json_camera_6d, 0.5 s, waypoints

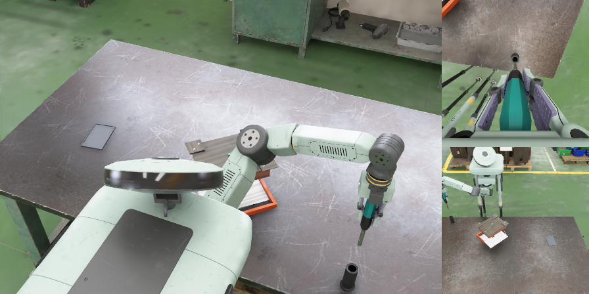R 404 188 1390, 2 73 69, 97 15 -18, 27. Base. Camera 1448, -1 -73 -69
{"arm": {"position": [0.404, 0.188, 1.390], "rotation": [0.234, -0.671, 0.703, 0.972, 0.149, -0.180], "gripper": 0.027}, "base": [0.000, 0.000, 0.000]}

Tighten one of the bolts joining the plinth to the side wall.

{"arm": {"position": [0.405, 0.187, 1.392], "rotation": [0.232, -0.669, 0.706, 0.972, 0.149, -0.179], "gripper": 0.000}, "base": [0.058, 0.010, 0.000]}
